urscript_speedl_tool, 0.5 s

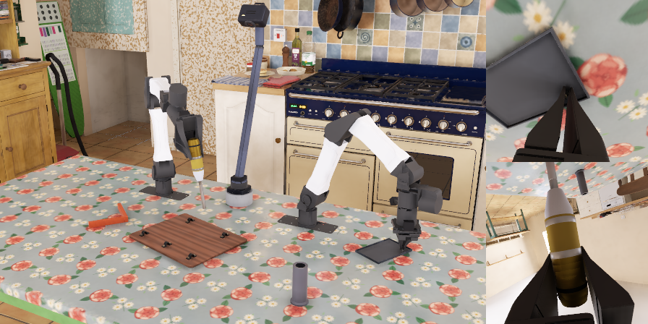R -149 558 1726, 41 35 -84, 91 -8 41, 36. L 481 825 1639, 0 100 -5, 99 0 -10, 6. Camera 1600, 0 32 95, 100 1 0

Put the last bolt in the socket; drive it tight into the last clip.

speedl(in_tool([0.001, 0.000, 0.000, 0.00, 0.00, 0.00]), a=5) # right
rq_move(168) # right
speedl(in_tool([0.000, -0.006, -0.016, -0.02, 0.01, -0.39]), a=5) # left
rq_move(241) # left
